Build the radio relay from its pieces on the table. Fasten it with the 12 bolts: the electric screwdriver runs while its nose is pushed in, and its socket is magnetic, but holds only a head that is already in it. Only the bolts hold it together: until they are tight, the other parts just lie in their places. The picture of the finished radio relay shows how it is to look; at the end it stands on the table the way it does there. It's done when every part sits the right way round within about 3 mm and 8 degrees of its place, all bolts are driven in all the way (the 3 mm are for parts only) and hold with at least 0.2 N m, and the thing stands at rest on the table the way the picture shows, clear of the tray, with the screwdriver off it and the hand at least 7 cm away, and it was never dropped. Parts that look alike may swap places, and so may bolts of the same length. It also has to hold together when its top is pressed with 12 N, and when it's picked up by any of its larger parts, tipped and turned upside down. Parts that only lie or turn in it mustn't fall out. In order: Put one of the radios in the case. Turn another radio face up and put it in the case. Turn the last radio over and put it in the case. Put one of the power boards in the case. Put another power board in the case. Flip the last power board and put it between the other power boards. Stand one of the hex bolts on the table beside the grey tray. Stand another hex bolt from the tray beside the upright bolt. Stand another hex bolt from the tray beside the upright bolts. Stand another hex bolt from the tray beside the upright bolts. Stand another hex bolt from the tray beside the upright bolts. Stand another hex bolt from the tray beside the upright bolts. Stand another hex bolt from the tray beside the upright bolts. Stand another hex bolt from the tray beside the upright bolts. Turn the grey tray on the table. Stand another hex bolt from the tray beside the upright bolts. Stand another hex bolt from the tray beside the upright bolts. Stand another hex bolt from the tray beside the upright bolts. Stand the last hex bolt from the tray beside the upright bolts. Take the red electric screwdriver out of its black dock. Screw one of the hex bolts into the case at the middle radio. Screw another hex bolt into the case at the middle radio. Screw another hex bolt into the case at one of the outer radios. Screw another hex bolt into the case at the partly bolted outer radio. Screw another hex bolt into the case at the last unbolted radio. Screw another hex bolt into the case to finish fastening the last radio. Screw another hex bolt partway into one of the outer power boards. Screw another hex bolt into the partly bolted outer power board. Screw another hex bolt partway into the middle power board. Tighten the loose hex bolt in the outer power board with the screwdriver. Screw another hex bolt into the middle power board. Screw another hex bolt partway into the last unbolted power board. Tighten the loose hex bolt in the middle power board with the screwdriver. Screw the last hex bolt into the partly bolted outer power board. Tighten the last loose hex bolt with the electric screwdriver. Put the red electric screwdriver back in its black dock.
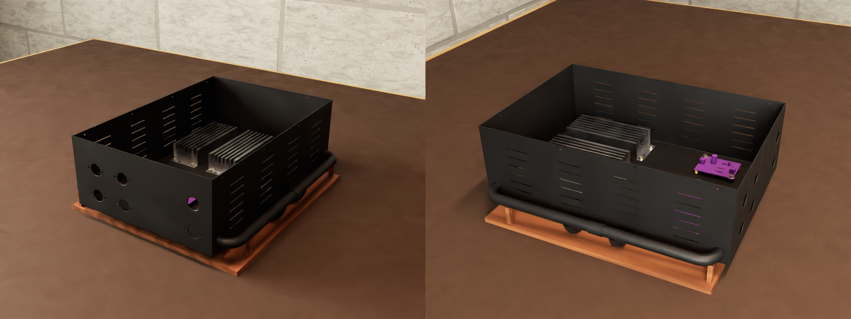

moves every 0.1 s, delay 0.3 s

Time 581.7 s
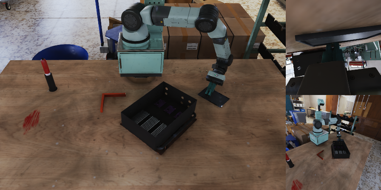C543 R594721487455557432584500445006e578620510

R505488520510503494500
R506488524511504492500
R507488528512504491500
R508489531514504490500
R509490533515505489500
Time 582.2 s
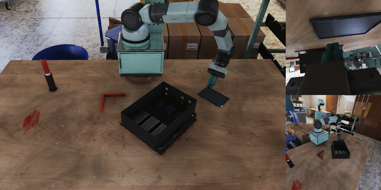C543 R596715495458569441581500442006e576611508

R509492533515505488500e488484487
R509495532514505488500
R509497532514505488500
R509498533514505488500
R508500532514505488500
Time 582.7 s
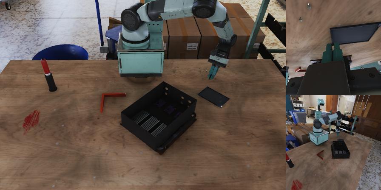C543 R600710511469588463577500436006e570600504

R508502532514505487500
R509503533514504487500
R509505534513504487500
R509508535513505487500e498501496
R509510533513505486500
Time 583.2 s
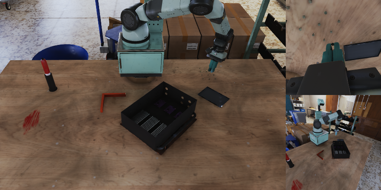C543 R605709528488598488570500429006e566595500

R510512532512504487500
R510512531511504487500
R507511526509504489500e508500514
R506510522508503490500
R504511518506502493500
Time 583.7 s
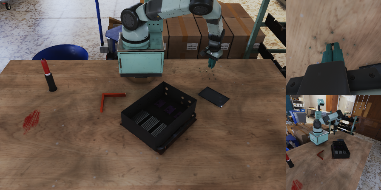C543 R610714545511599509565500424006e566595499

R504512514505502495500
R502514508503501497500
R501514503501501498500
R500509501
R501503501500500499500
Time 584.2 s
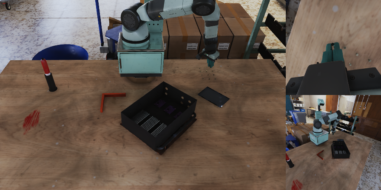C543 R612720555524595520561501421006e570597505

R501500500
hold
hold
hold
hold
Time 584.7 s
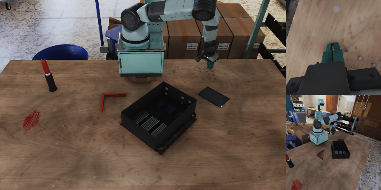C543 R612723555526594520561500421006e571603502

R500501500
R500503500
R500503500
R500503500
R500503500
R500503500
R500502500
R500502500
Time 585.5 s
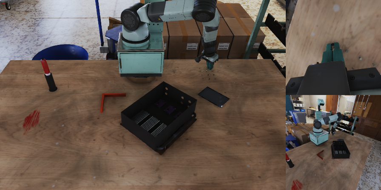C543 R612724555526594520561500421006e571604502

R500503500
R500500500
hold
hold
hold
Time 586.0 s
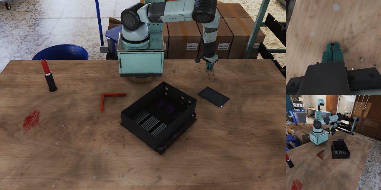C543 R612725555526594520561500421006e571605501

hold
hold
hold
R500500500500500500515
R500500500500500500508
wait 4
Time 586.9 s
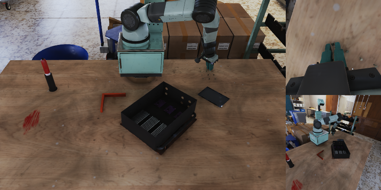C543 R612725555526594520561500421017e571605501

hold
hold
hold
hold
hold
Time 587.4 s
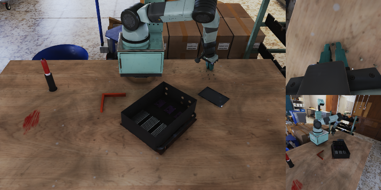C543 R612725555526594520561500421014e571605501

hold
hold
hold
hold
hold
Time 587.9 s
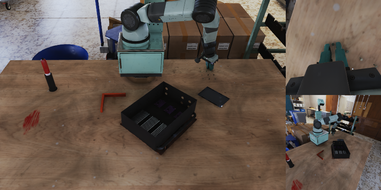C543 R612725555526594520561500421014e571605501

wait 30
R500498500
R500491500
R500485500500499501504
R499487499499497502500
R498491498497495503509
R498494497496493504500
R498495496496491505508
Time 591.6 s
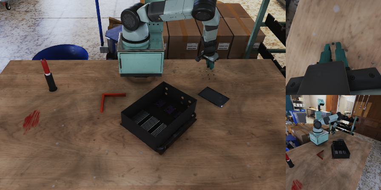C543 R612722555526594520561500421015e570601503

R498496494495489506500
R497497494493487506509
R496498493492486507500
R496499493492485507509
R496499493491485507500
